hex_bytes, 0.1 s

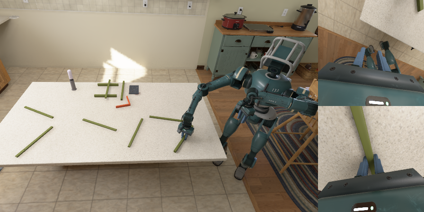R 252 1136 999, 0 100 0, -85 0 53, 17. L 591 868 942, 0 100 0, -27 0 96, 34. Base. Camera 1150, 3 64 77, 100 -5 0

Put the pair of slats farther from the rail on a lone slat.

8008007E7800800800FFF800800800800800800B06800800800
